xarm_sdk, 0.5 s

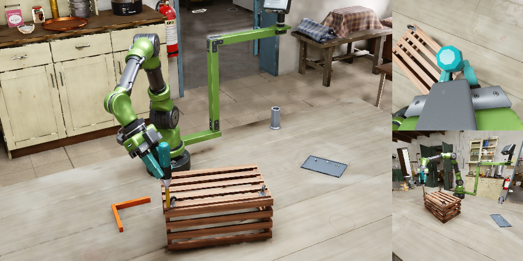R 427 -171 272, 50 34 -79, 56 -83 0, 29. Camera 1514 -548 981, -81 36 -46, 42 90 -4
arm.set_servo_cartesian([427.0, -171.5, 271.7, -180.0, -37.5, 33.9])
arm.set_gripper_position(264)

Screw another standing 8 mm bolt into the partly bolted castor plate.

arm.set_servo_cartesian([426.6, -172.2, 275.2, -179.9, -37.5, 34.1])
arm.set_gripper_position(0)
